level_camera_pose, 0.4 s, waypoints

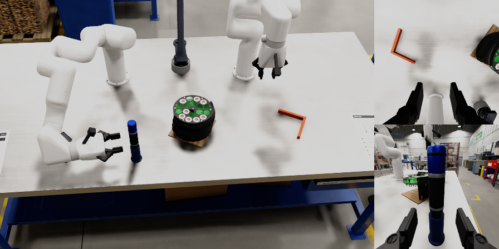R -261 1209 950, 97 0 25, 25 0 -97, 62. L 345 1028 1179, 0 100 0, -100 0 -8, 44. Camera 1337, 1 75 66, 100 -2 0
R435802488597500525525500403062 L586757545500600500400500492044

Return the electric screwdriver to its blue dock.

R428802486597499525525500403062
